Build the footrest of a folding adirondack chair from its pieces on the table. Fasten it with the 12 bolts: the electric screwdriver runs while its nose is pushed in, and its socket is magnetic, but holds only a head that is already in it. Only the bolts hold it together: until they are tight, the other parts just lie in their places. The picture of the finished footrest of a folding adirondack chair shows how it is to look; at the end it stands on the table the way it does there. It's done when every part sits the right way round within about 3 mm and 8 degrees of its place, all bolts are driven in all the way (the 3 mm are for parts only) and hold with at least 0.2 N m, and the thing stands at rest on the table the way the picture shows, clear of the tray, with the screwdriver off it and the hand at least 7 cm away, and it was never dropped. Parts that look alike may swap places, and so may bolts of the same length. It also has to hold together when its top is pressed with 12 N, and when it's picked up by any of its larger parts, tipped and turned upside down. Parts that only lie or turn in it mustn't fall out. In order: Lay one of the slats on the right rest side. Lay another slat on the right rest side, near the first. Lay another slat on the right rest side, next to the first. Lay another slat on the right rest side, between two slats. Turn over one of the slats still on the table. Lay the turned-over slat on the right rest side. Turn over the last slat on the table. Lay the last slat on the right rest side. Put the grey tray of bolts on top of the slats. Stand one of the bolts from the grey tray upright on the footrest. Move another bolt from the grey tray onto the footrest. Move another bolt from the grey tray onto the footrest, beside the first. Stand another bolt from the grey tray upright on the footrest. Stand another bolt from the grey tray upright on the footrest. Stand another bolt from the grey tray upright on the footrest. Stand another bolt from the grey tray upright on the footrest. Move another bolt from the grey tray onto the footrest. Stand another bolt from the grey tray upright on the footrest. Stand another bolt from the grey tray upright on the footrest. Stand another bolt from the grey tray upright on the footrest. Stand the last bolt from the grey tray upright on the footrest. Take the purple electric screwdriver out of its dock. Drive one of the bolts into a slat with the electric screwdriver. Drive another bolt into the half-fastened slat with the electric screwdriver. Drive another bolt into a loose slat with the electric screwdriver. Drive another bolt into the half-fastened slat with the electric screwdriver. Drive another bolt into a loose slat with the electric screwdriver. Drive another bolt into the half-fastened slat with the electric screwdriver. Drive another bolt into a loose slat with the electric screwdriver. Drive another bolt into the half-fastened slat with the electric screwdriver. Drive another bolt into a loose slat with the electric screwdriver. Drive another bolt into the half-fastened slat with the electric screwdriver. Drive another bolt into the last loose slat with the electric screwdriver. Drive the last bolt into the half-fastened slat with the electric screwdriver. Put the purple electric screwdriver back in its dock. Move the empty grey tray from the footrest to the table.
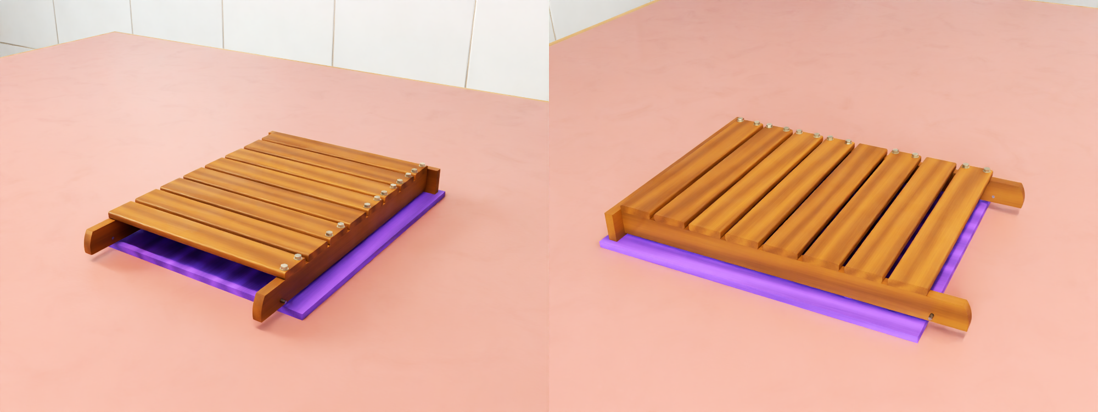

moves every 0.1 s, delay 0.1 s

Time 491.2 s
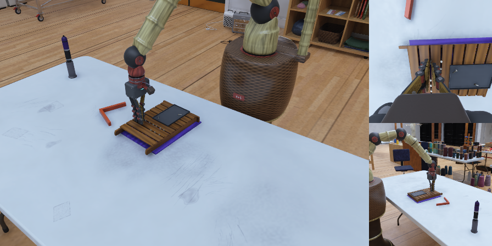C536 R455692527499600499565501576006e517548567

R501499499
R501504499
R502506500
R502505501
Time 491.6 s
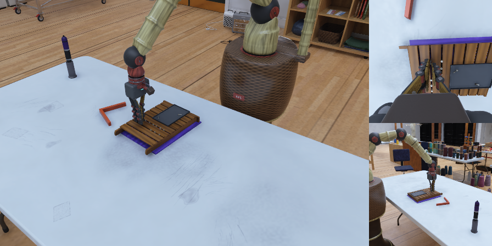C536 R454693526499600499566501575006e516549567

R501503501
R501502501
hold
R501498500500500500503
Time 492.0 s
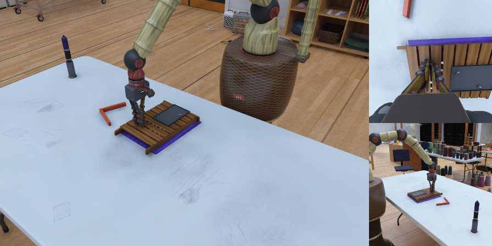C536 R454695527500600499566501575006e516550566

R501498500
hold
hold
hold
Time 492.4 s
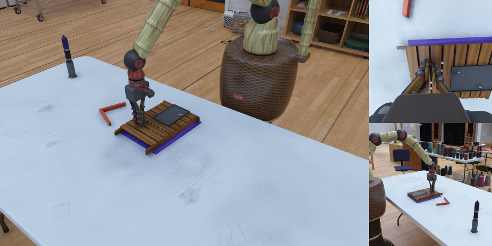C536 R454695527500600499566501575006e516550566

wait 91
R502498500500500500505
hold
hold
R501498501
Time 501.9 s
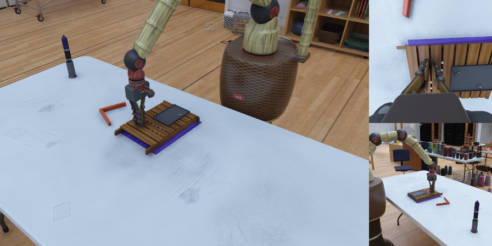C536 R455695526500600499566501575008e516550566

hold
hold
R500498501500498500500
R498499503500495500500
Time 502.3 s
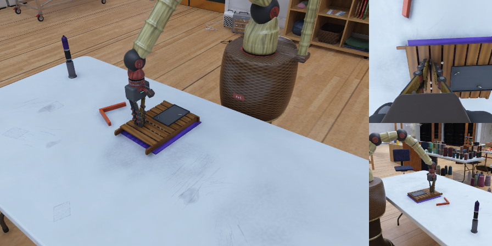C536 R454695527500600499565501576013e515550566

R496499505500493501500
R495499505500493501500
R497499504500494500500
R499499502
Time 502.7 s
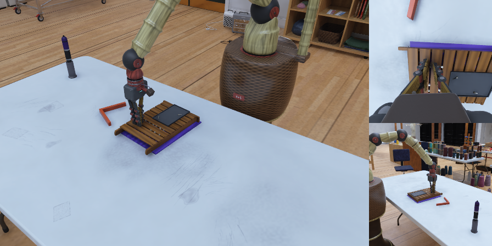C536 R452695529500600499557501582013e514551567

hold
hold
R501498500500500500495
hold
hold
